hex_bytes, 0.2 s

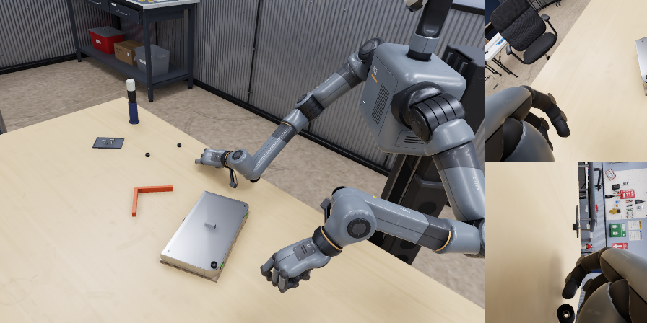R -58 840 1173, -9 65 75, -98 -20 6, 15, tips 17 25 108, 26 68 109, 6 44 74, -13 40 67. L 156 663 494, 0 100 1, 96 0 26, 15, tips 17 -25 107, 26 -68 109, 6 -44 75, -13 -41 66. Base. Camera 848, 5 57 82, 100 -9 0

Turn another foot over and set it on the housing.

8008008007FF7E080AD70800800800800800800800800800800800800800800800800800800D7D800800800800800800800800800800800800800800800
